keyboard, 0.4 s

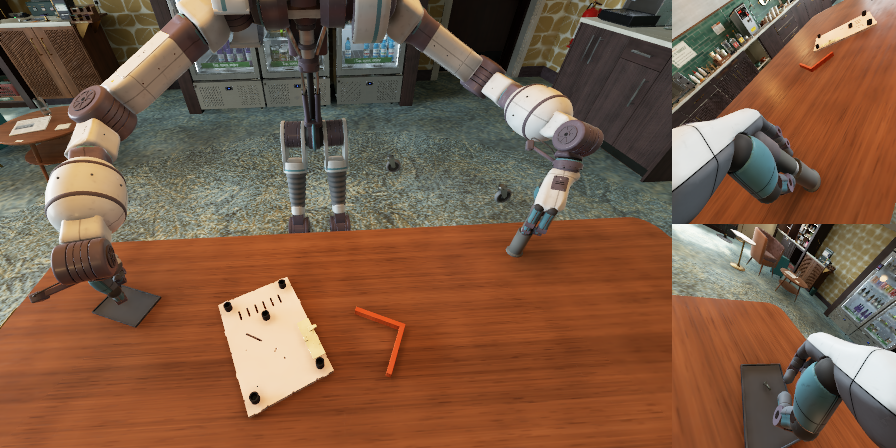R -585 676 468, 2 100 0, -59 1 81, 6, tips 24 39 133, 26 77 136, 8 54 93. L 562 611 639, 4 100 1, 45 -3 89, 18, tips 22 -37 153, 36 -83 156, 8 -67 151. Base. Camera 1487, -1 68 73, 100 2 0

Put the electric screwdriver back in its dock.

L> z22 thumb 0 8 0 index -2 -6 -2 middle 1 -22 3
